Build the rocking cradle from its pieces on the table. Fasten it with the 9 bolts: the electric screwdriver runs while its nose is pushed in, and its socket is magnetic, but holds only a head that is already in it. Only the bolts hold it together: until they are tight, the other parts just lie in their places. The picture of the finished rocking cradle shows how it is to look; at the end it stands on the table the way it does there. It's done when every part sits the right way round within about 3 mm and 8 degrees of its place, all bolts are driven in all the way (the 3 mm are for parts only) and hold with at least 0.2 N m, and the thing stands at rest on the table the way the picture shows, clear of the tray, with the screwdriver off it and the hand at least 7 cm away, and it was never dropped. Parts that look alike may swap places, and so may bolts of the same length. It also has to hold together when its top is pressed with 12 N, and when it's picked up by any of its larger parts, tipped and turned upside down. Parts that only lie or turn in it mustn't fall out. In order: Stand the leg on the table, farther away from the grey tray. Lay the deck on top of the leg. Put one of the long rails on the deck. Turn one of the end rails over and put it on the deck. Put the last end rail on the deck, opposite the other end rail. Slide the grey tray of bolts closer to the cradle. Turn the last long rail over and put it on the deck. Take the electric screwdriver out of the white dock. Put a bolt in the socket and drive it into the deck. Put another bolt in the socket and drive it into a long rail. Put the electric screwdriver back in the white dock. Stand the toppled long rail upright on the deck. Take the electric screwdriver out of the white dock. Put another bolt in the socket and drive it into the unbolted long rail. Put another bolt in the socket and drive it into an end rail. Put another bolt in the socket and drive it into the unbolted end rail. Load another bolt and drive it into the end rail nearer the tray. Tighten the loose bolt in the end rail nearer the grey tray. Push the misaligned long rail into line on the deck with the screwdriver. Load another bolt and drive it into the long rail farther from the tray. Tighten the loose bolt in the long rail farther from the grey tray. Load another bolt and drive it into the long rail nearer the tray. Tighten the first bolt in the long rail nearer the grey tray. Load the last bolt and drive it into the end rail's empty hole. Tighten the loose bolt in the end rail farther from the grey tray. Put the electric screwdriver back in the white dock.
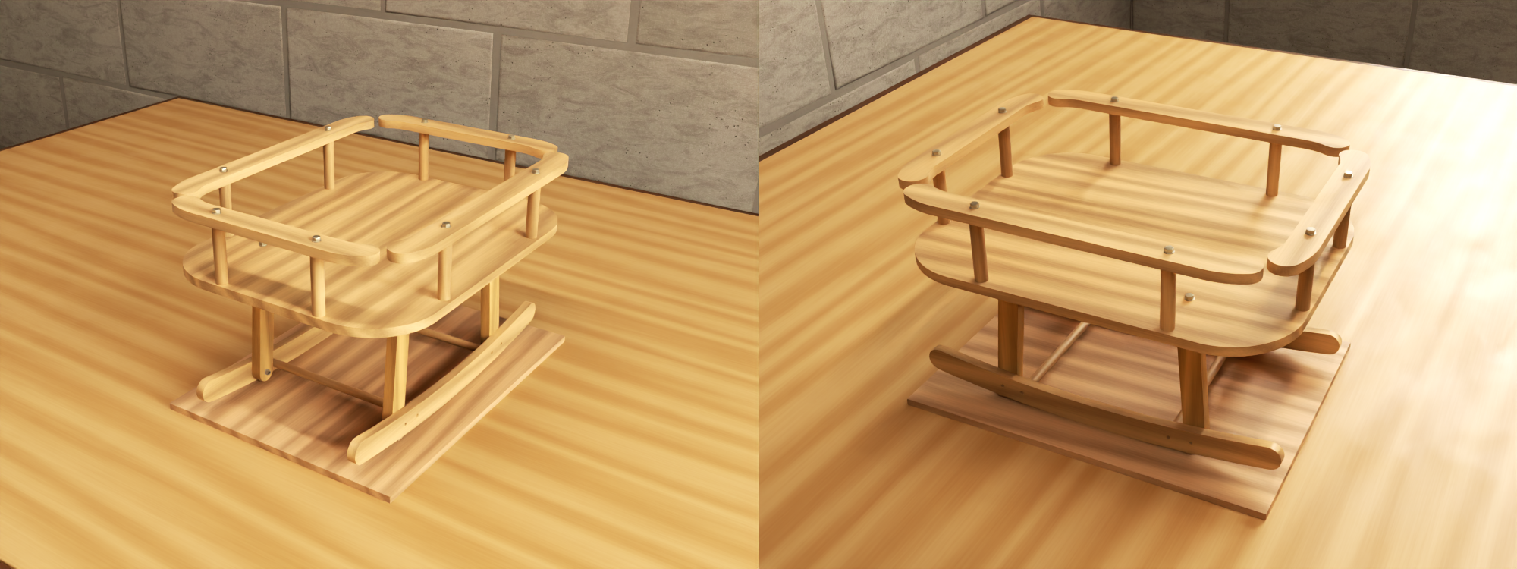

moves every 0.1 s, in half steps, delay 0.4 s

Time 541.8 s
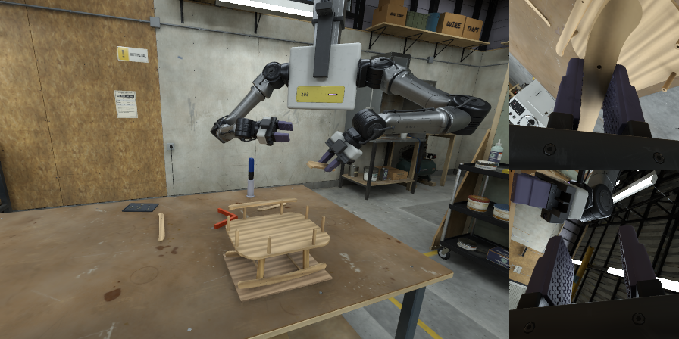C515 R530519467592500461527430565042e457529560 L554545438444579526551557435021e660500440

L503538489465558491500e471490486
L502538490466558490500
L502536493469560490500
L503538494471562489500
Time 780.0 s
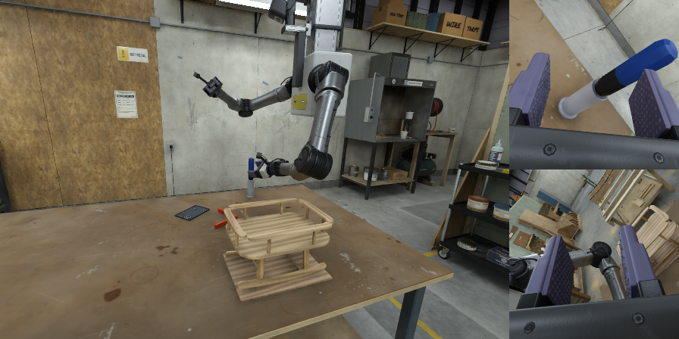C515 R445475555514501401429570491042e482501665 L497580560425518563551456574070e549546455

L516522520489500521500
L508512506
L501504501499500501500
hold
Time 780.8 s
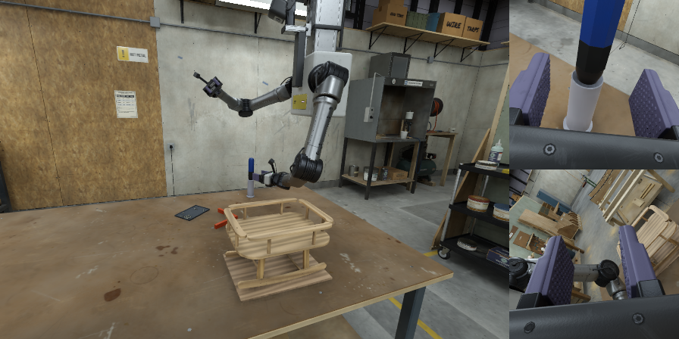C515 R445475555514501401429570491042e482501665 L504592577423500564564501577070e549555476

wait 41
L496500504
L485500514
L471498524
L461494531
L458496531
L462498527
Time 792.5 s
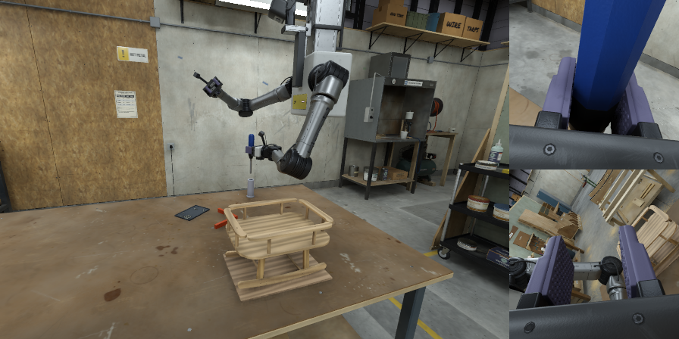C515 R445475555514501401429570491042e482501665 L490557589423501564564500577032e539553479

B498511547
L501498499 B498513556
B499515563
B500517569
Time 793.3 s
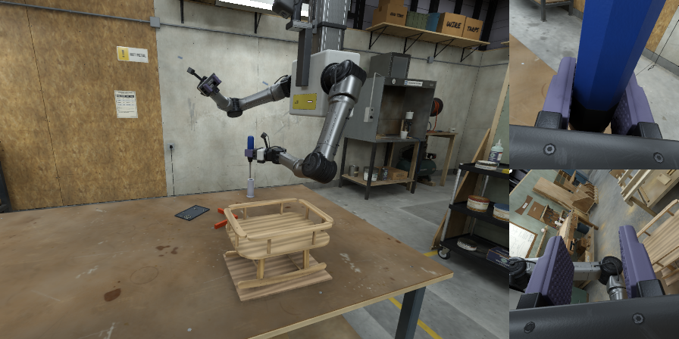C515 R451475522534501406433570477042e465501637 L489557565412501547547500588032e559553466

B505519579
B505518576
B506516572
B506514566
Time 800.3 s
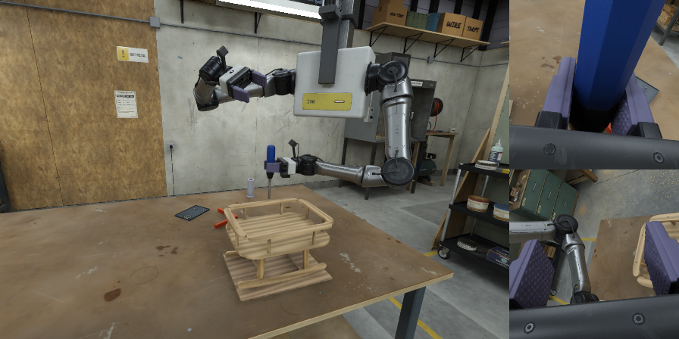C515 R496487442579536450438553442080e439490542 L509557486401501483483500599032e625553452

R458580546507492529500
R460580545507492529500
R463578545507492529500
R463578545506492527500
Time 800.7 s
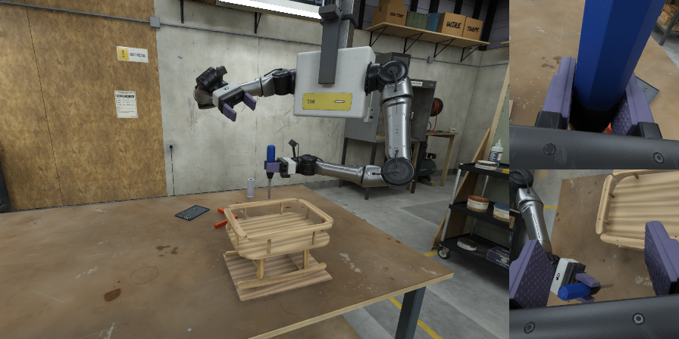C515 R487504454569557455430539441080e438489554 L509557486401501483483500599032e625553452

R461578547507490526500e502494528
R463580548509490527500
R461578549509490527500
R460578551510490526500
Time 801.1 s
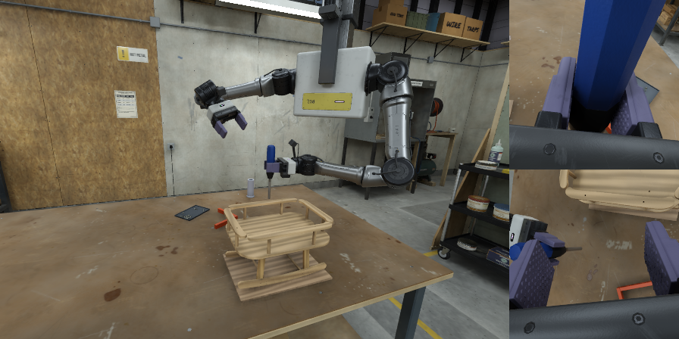C515 R480519463559571461426528438080e438489562 L509557486401501483483500599032e625553452

R458578552510490526500
R458580549509490524500
R458582546509490524500
R459582544510490526500
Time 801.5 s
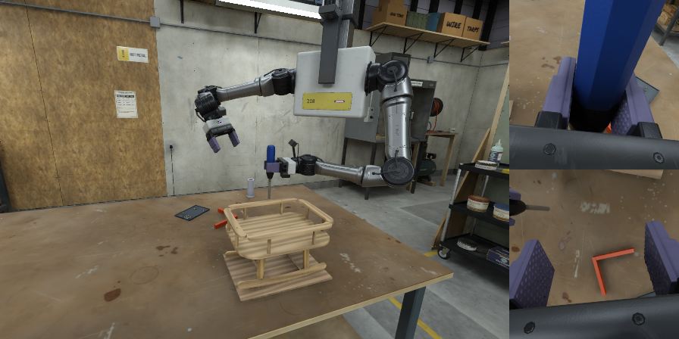C515 R471539474545584470427516434080e439489568 L509557486401501483483500599032e625552452

R459582544510490526500
R461584544512488525500
R464584544512488525500
R466580545512488525500e504516496
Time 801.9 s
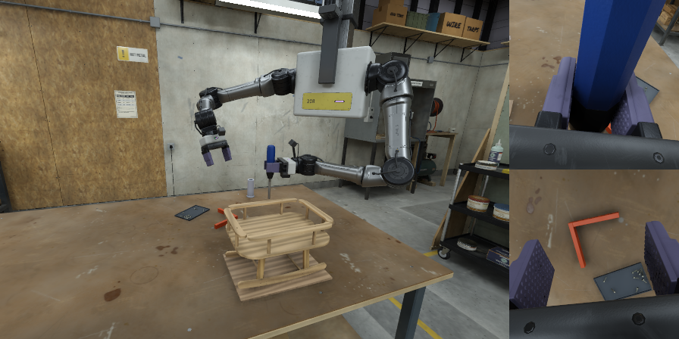C515 R462556485530593480430507429080e440490572 L509557486401501483483500599032e625552452

R465576548513488523500
R465578548513488523500
R468582545515488525500
R471582540516488526500
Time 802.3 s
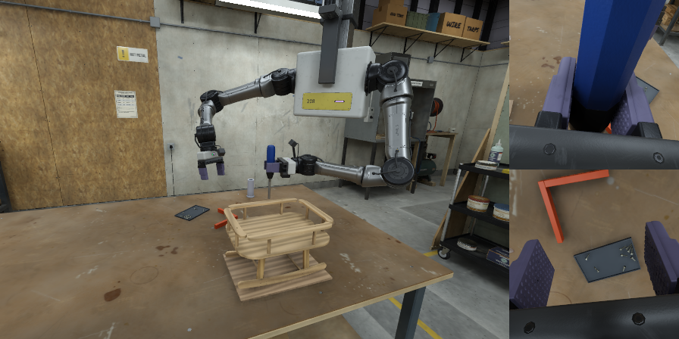C515 R453574494514599490436501423080e441494573 L509557486401501483483500599032e625552452

R473578533517488525500
R479566525515488522500e508532471
R487548515513490518500
R493526504508494512500
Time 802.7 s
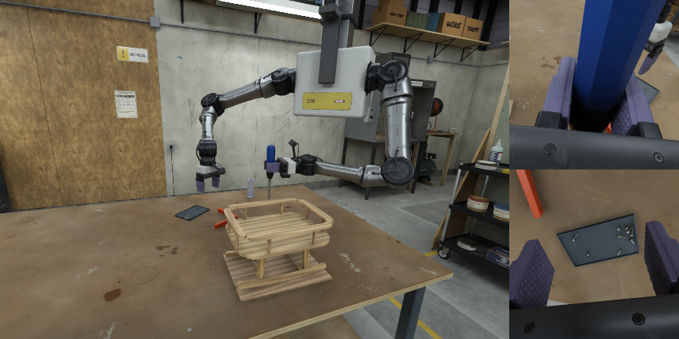C515 R446592505497600500443498418080e442499572 L509557486401501483483500599032e625552452

R499510501
hold
hold
hold
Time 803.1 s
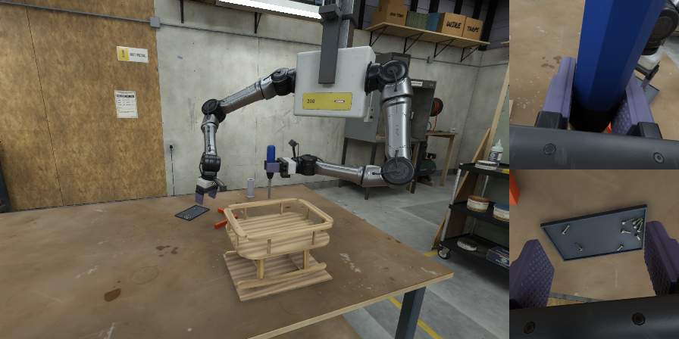C515 R442606510480598510451499413080e444506566 L509557486401501483483500599032e625552452

hold
hold
hold
hold
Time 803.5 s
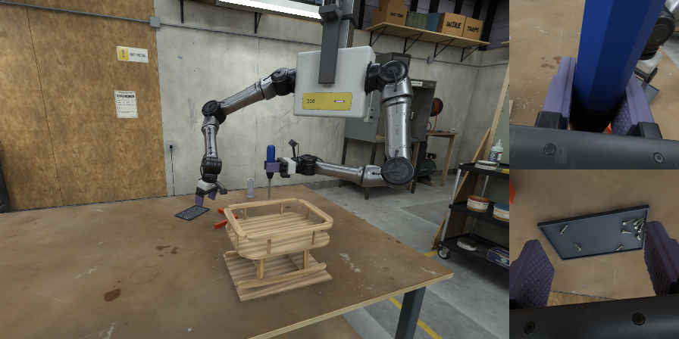C515 R441607511478597511452500413080e445507565 L509557486401501483483500599032e625552452

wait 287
R500500500500500500497
R493494501493506495496
R482486501485514489508
R460492507475522482497
R439506510467530476500
R426518514464534470500
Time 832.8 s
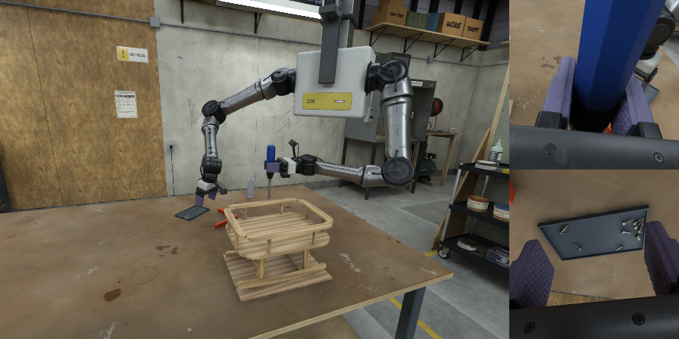C515 R442607510478597511451500413080e445507565 L509557486401501483483500599032e625552452

R424524515465536467500
R426532514467536468500e522544512
R433542513472534466497
R453546514476528468500
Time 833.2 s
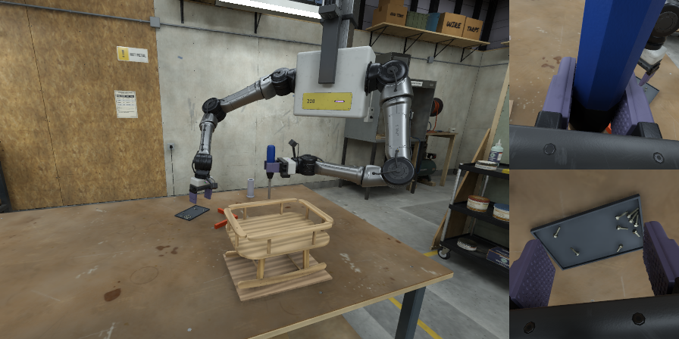C515 R436606511489599500441494420078e444504571 L509557486401501483483500599032e625552452

R470538506481520477497
R487526504488512487500
R496512501495504494497
hold
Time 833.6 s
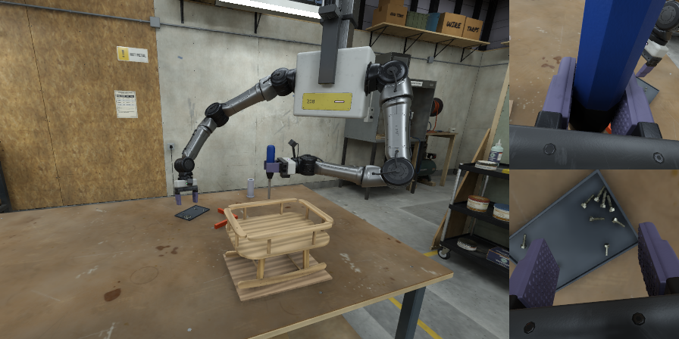C515 R418613515512596474418495443070e448512573 L509557486401501483483500599032e625553452

R500500497501500501497
R501500499501500501500
R501500501500500500497
hold
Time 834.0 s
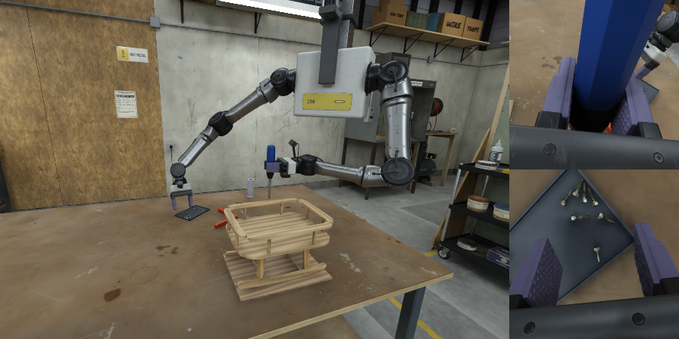C515 R414619516520591463412499452064e453521567 L509557486401501483483500599032e625553452

R500500500500500500497
hold
R499500499500500500497
hold
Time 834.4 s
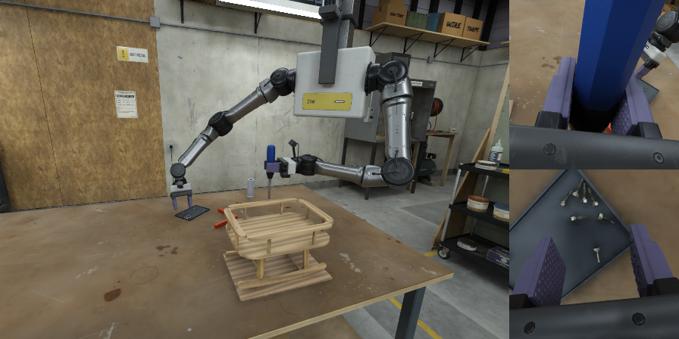C515 R414619516520591463412499452058e453521567 L509557486401501483483500599032e625553452

R500498500500500500497
hold
R500500500500500500497
hold
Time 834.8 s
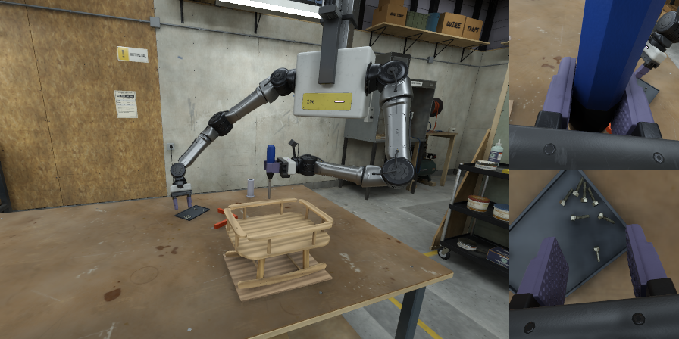C515 R414619516520591463412499452052e453521567 L509557486401501483483500599032e625553452

R501500499500500500497
R500500500
R499500501500500500497
hold
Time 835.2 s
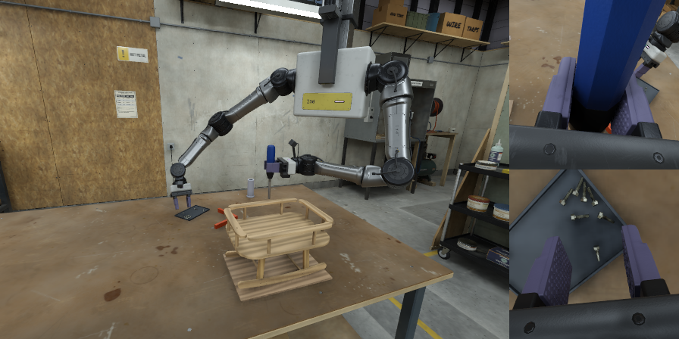C515 R414619516520591463412499452046e453521568 L509557486401501483483500599032e625553452

R500500500500500500497
hold
R500500500500500500497
hold
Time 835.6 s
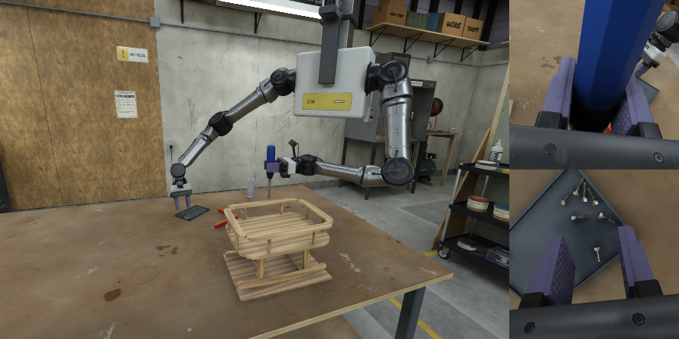C515 R414619516520591463412499452040e453521567 L509557486401501483483500599032e625553452

R500500500500500500497
hold
hold
hold
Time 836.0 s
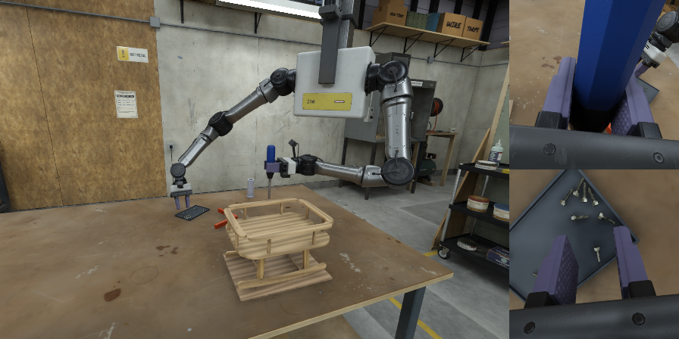C515 R414619516520591463412499452034e453521567 L509557486401501483483500599032e625553452

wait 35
R499500499500500500497
R502506496500500500496
R503514492500502500508
R506518492500504500500
R505518493500504500500
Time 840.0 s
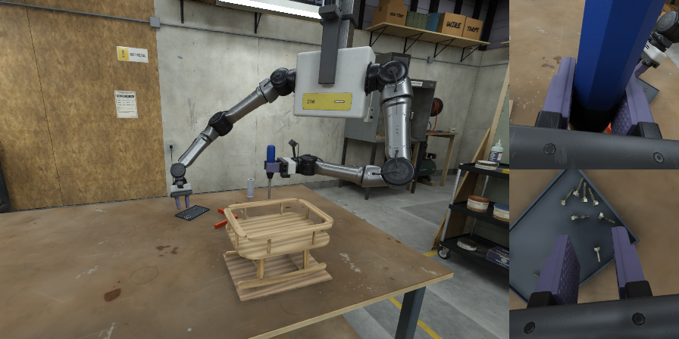C515 R414619516520591463412499452031e453521568 L509557486401501483483500599032e625553452

R502516496500502500497
R500512497500502500500
R500510497
R500510500500500500508
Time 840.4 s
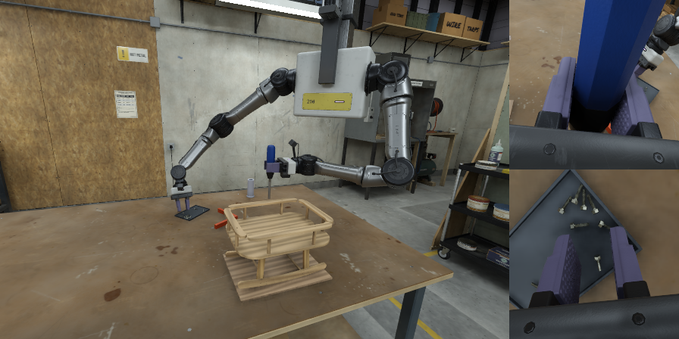C515 R415622515519591462412499453029e454523565 L509557486401501483483500599032e625553452

R500508500
hold
hold
R500502500500500500497
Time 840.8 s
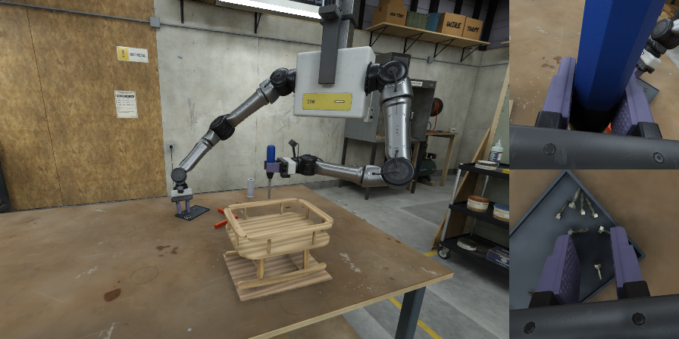C515 R415625514519591462411499454029e456526562 L509557486401501483483500599032e625553452

hold
hold
R501502499500500500497
hold
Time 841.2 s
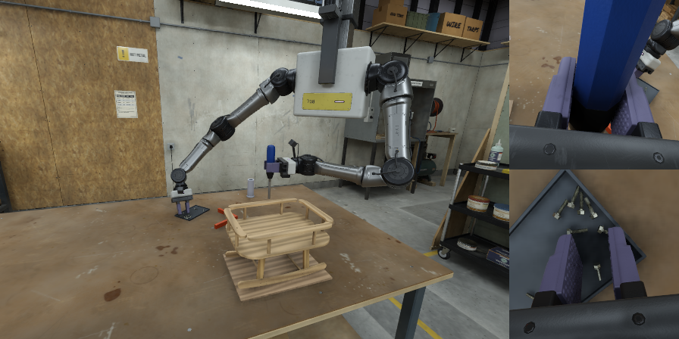C515 R415625514519591462411500454027e456527561 L509557486401501483483500599032e625553452

R501502499500500500497
hold
R501502499500500500497
hold
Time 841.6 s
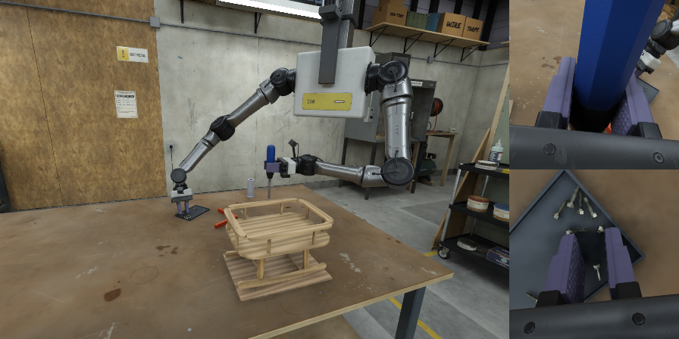C515 R415625514519591462411500454021e456527561 L509557486401501483483500599032e625553452

R501502499500500500497
hold
R503502500500500500497
hold
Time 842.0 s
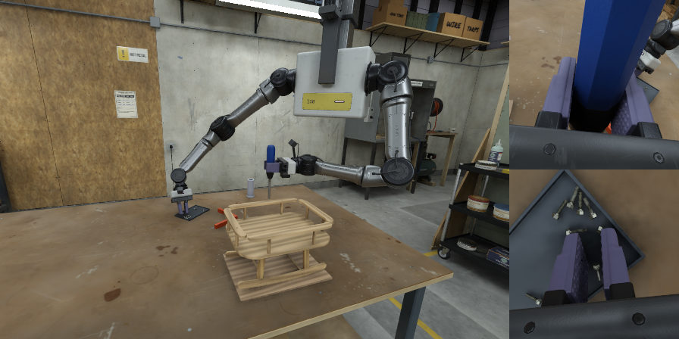C515 R415625514519591463411500454016e456527561 L509557486401501483483500599032e625553452

R500502500500500500497
hold
hold
hold
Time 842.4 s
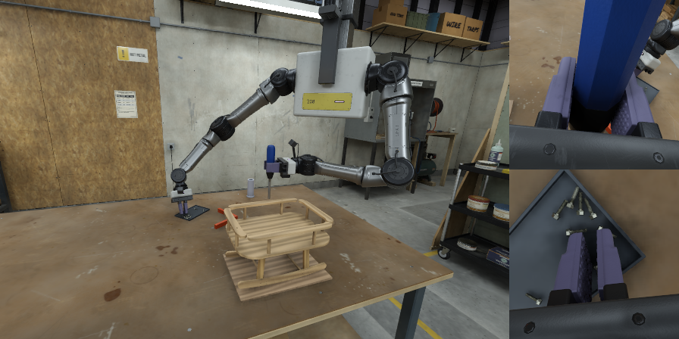C515 R415625514519591463411500454009e456527561 L509557486401501483483500599032e625553452

R501502499
hold
hold
hold
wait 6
